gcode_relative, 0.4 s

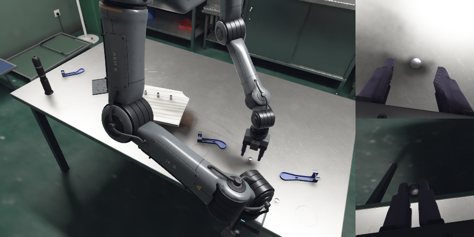R 380 -299 183, 0 0 -100, -100 -3 0, 16. L 303 110 41, 0 0 -100, 99 16 0, 60. Base. Camera 396 -662 900, -38 63 -68, 85 52 1

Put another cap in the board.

T1 G91 G1 X0.0 Y0.0 Z0.0 A0.0 B0.0 C0.0 S0.0
T2 G91 G1 X1.0 Y0.0 Z-18.5 A0.0 B0.0 C0.0 S28.1
